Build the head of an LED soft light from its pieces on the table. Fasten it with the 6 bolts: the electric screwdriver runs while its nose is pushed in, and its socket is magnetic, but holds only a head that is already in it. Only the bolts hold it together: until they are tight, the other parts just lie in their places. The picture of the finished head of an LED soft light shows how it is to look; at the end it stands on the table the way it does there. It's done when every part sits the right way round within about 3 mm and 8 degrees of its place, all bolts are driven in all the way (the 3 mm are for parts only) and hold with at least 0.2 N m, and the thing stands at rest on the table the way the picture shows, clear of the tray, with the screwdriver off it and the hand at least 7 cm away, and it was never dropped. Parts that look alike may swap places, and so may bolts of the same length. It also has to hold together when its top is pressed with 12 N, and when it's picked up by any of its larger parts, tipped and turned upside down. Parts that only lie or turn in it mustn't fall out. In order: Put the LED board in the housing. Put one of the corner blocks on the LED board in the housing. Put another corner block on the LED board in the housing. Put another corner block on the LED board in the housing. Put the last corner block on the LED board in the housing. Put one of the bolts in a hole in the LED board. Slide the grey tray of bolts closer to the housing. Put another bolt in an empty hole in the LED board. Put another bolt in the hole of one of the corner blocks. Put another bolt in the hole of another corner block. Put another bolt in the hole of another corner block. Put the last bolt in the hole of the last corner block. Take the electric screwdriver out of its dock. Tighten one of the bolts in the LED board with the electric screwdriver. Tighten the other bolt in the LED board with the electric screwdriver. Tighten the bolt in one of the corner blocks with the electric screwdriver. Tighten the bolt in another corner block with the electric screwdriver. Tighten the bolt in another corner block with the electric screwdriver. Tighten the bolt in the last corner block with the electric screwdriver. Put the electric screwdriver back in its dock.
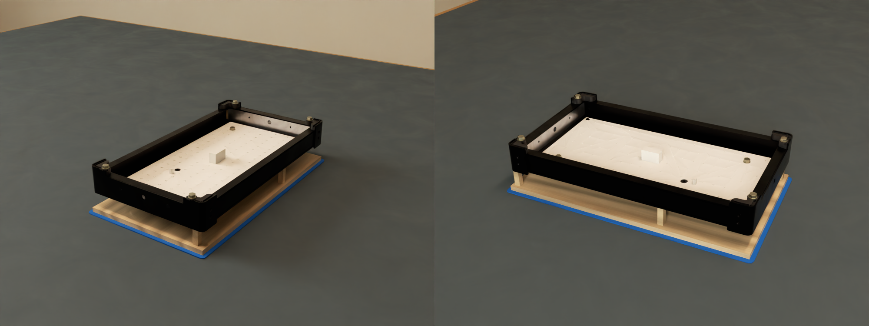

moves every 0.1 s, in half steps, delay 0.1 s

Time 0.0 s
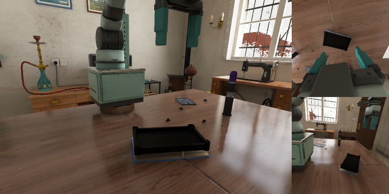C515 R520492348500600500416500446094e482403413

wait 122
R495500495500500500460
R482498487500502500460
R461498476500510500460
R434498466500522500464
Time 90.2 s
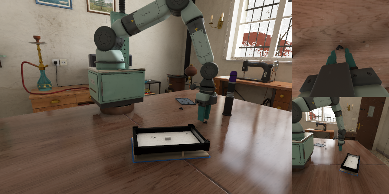C515 R572571419500600501420500440038e536441434

hold
hold
hold
hold
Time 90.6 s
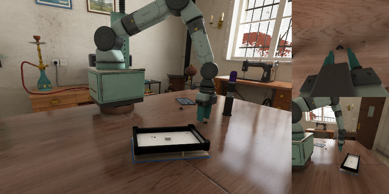C515 R572571419500600501420500440044e536441434

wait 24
R500500502500502500492
R502504502500510500500
R502508502498516500500
R500512502
R500510500
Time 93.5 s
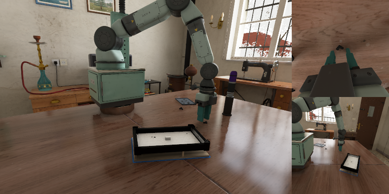C515 R572572419500600500417500445036e536442435

R500508498
R500506500
R500504500
R500504500
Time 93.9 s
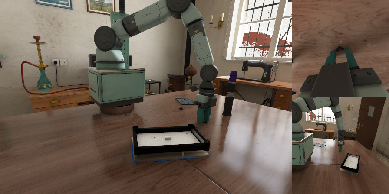C515 R572574419500600500416500446036e537443436

hold
R500502500
R500502500
R500504500
R500500500
hold
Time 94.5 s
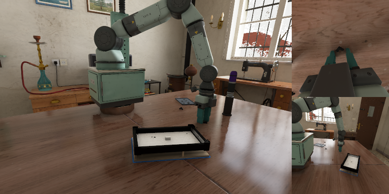C515 R572574419500600500416500446036e537444435

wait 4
R500500500500500500497
hold
R500500500500500500497
R500500500500500500497
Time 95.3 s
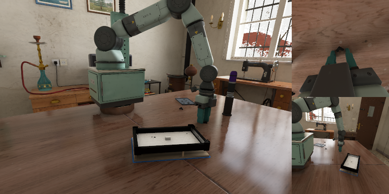C515 R572574419500600500416500446033e537444435

R500500500500500500497
R500500500500500500497
R500500500500500500497
R500500500500500500497
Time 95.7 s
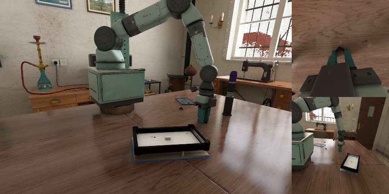C515 R572574419500600500416500446027e537444435

R500500500500500500497
hold
R500500500500500500497
R500500500500500500497
hold
R500500500500500500497
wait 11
R500490500
R498480500
R483468506500512500500
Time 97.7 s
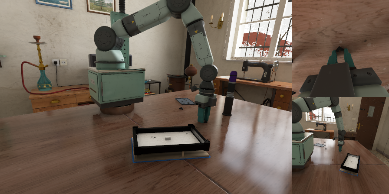C515 R572573419500600500416500446025e537443435

R462462513500528500500
R446462510500546500500
R439470501500556500500
R434474494500564500500
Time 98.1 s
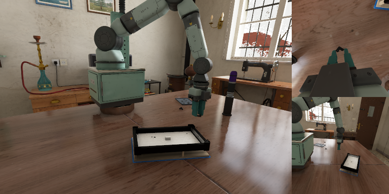C515 R563566421500600500405500467025e533435438

R433478488500566502500
R432482484500566502500
R430484480500566500500
R429486473500564500500
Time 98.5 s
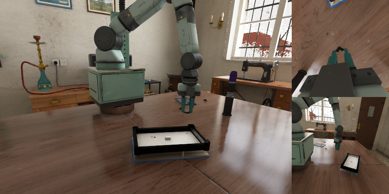C515 R549561418500600500401500515025e528427437

R427488471500564500500
R428490469500564500500
R430490466500566500500
R431492464502566502500
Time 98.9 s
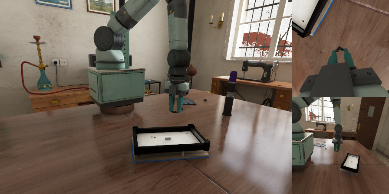C515 R534559412500600500419501559025e522422429

R433494462502564502500
R433496458500564500500
R436496456500564500500
R436496454500564500500
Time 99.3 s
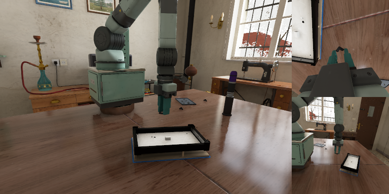C515 R520558403500600500456500590025e514419419

R438498455500564500500
R439500451500566502500
R445500449500564502500
R451500448500564500500
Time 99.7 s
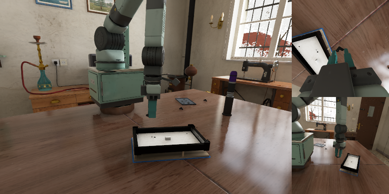C515 R507557393500600500502500600025e505418409

R453502447498566500500
R460502444500566500500
R468504443500562500500
R481506449500544500500
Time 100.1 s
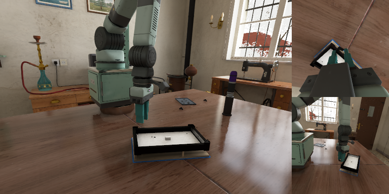C515 R498557381500600500548499588025e502420404

R492508460500524502500
R497510477500510502500
R499512492
R500510498
